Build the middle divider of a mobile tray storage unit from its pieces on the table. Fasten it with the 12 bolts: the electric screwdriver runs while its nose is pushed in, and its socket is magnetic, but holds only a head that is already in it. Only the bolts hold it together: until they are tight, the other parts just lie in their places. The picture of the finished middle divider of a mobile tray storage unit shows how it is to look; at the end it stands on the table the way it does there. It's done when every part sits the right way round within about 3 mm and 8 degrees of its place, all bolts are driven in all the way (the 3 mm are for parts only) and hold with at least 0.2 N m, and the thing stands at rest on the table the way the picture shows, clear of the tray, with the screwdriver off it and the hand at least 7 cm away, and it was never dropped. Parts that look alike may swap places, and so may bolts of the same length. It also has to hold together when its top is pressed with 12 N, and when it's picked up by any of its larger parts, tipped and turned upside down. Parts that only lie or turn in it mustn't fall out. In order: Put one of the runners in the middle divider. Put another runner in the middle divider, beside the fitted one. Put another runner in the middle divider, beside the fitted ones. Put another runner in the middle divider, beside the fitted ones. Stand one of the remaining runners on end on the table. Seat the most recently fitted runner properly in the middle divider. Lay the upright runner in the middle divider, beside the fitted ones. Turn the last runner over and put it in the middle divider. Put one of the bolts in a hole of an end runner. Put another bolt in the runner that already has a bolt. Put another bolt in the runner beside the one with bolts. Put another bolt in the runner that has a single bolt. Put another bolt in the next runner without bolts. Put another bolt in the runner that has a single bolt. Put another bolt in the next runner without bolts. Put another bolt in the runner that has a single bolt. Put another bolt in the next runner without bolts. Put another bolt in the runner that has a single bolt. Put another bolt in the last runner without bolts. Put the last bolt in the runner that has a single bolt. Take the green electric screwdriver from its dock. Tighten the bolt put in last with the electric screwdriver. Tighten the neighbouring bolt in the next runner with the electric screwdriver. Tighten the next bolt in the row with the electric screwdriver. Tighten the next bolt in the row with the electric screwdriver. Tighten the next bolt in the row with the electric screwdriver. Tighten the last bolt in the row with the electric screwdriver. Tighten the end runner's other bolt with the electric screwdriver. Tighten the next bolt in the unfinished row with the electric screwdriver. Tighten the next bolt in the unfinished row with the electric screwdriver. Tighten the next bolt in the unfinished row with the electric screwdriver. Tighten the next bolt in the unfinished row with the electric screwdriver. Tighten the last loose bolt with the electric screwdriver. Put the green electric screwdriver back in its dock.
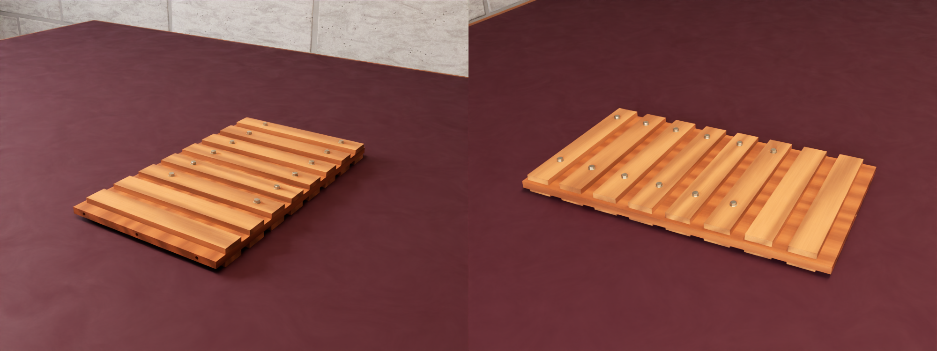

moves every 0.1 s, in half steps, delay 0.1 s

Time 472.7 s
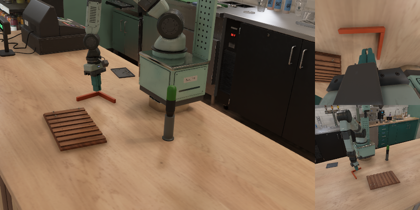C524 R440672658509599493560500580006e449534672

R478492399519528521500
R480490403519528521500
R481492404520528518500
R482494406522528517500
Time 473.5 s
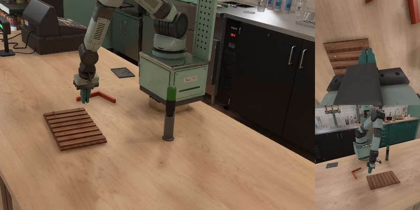C524 R432669620487597522587500550006e474538605

R496508470507508505500
R499508482504504502500
R499506494501502502500
hold
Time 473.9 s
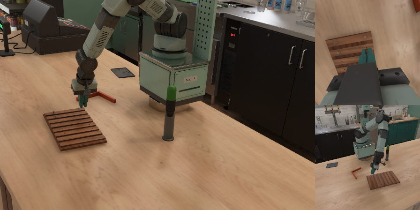C524 R432671614486595528589500545006e482545595

hold
hold
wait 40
R500504500
R500510500
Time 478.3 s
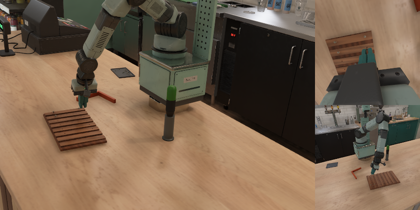C524 R432671614486595528589500545006e482545595

R499516498
R498520497
R497524499
R497524499
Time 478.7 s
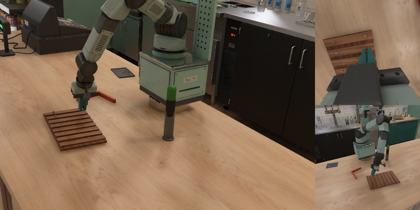C524 R431675613486595528589500545006e481548594

R499520498
R499514498
R500510500
R500508500
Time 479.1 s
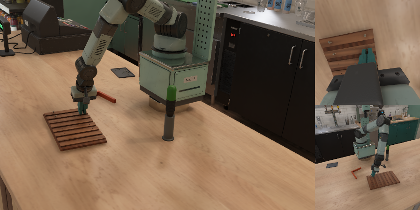C524 R431678613486595528589500545006e479551593

hold
hold
hold
hold
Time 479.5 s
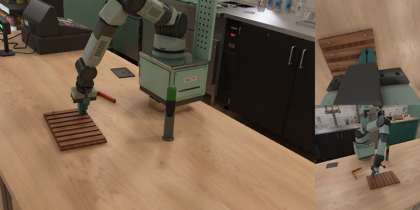C524 R431679613486595528589500545006e479552593

hold
hold
hold
hold
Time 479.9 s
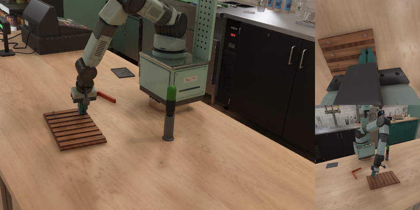C524 R431679613486595528589500545006e479552593

hold
hold
hold
R500502500
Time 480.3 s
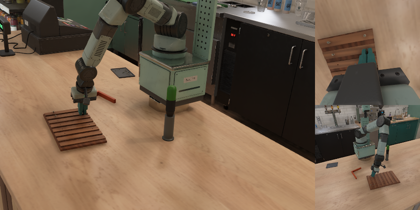C524 R431679613486595528589500545006e479552593

R500504500500500500515
R500504500500500500505
hold
hold
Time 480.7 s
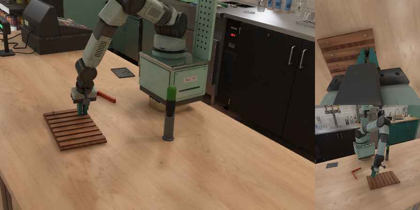C524 R431680613486595528589500545020e479553593

hold
hold
hold
hold
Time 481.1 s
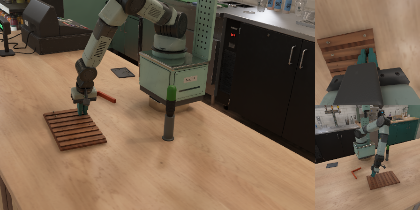C524 R431680613486595528589500545011e479553593

hold
hold
hold
hold
hold
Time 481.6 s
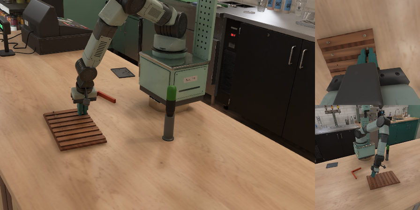C524 R431680613486595528589500545011e479553593

hold
hold
hold
hold
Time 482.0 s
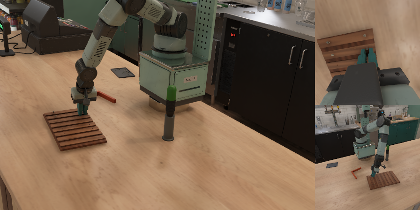C524 R431680613486595528589500545011e479553593

hold
hold
hold
hold
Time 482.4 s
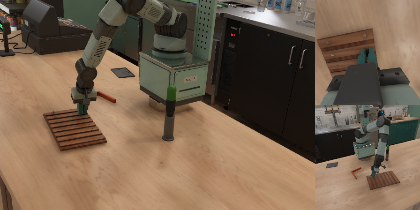C524 R431680613486595528589500545011e479553593

hold
hold
hold
hold
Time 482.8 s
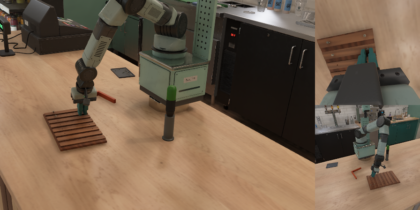C524 R431680613486595528589500545011e479553593

hold
hold
hold
hold
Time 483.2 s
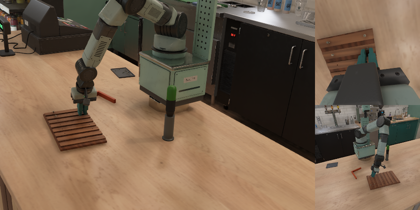C524 R431680613486595528589500545011e479553593

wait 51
R500498500
R500494500
R499486505500498500500
R495476512500496500500
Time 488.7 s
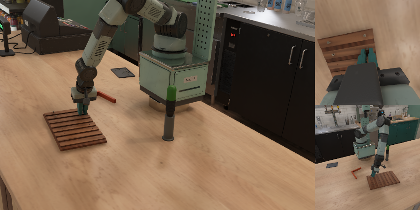C524 R431679613486595528589500545011e479552593

R489466525500492500500
R483458542500484500500
R477456564503478501500
R470460580503472501500
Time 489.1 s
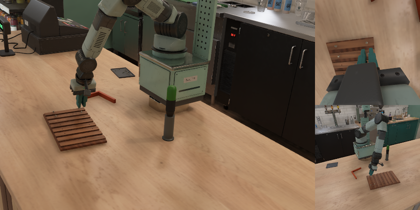C524 R428672620483595527585500552011e478546597

R464464590501470502500
R462464598501470502500
R464466602503474501500
R465468606504478502500
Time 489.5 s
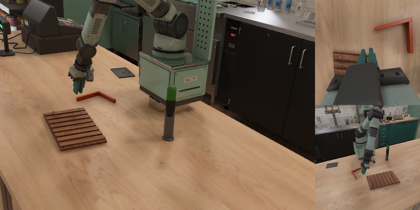C524 R421664639477594524572500569011e470536611

R469472606504480502500
R475478607502482503500
R479484607502484503500
R481490611505484504500
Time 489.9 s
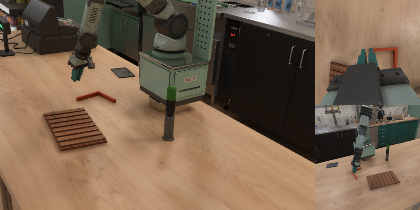C524 R415659660472593522562500578011e462530629

R485492610506484506500
R493494611504486507500
R501496613504486507503e479498584
R509496611504486507500
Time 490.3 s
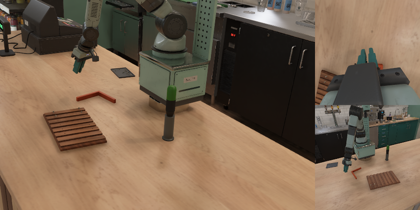C524 R413657683466591521553500585011e456528647

R514496608504486507500
R519496609505488509496
R524496609505488509500
R530496607505488509500
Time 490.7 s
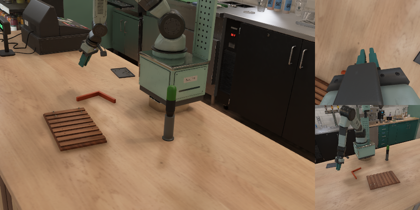C524 R416656706459589521545500589014e453528665

R535498604503488510500e499512582
R539502600504490511500
R544506595504490511500
R548512595504490511500
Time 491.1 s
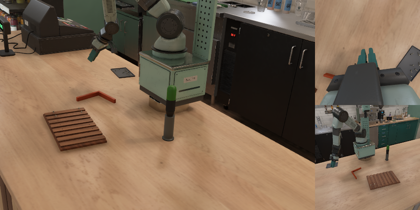C524 R423656727451585519537500593010e453530682

R554516596504490511500
R554518593503490510500
R560522595504490511500
R560526590504490511500
